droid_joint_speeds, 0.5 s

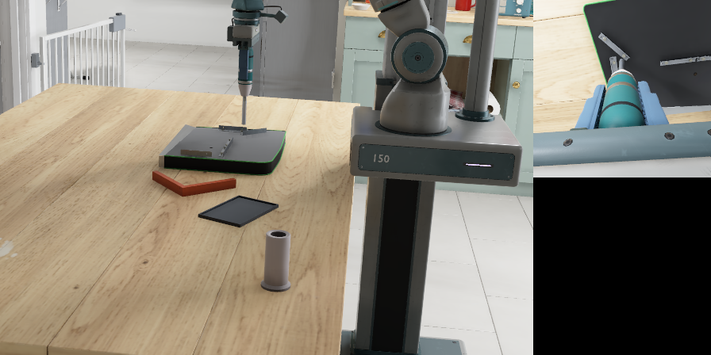R joints 98 28 -30 109 18 48 -45, -190 -400 185, 0 1 -100, 100 -5 0, 36. Torso joints 505. Base. Camera 1964 -152 581, -95 -8 -29, -10 99 4

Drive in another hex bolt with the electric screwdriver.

[0.00, 0.03, 0.01, 0.00, 0.01, -0.02, 0.00, 0.76, 0.000, 0.000, 0.000, 0.000]
